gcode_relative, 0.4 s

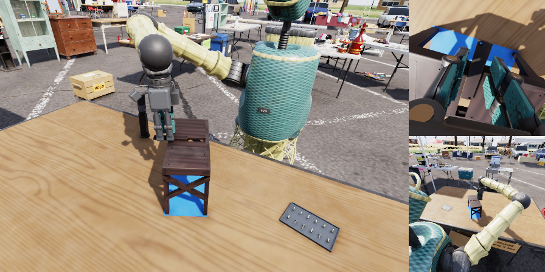R 768 -188 214, -3 6 -100, -89 -45 0, 33. Base. Camera 1244 162 564, -77 -36 -53, -45 89 5

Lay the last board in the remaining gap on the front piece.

G91 G1 X12.6 Y-25.6 Z-7.2 A17.1 B8.6 C1.4 S33.1
